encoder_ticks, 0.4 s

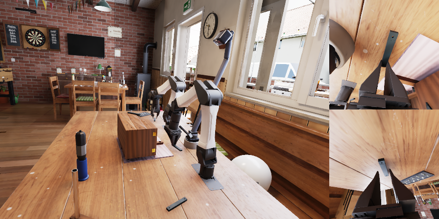R joints -68 -19 143 32 107 33, 125 -529 28, -12 -47 -87, 97 -24 0, 28. L joints 76 5 120 43 91 3, 128 20 31, 6 -21 -98, 96 29 0, 13. Camera 474 923 483, -28 -93 -24, -96 27 7
1276,1833,3677,2407,3262,2420,28,2916,2101,3411,2535,3079,2083,13

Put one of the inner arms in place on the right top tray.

1276,1833,3677,2407,3262,2420,28,2916,2113,3426,2502,3079,2083,3
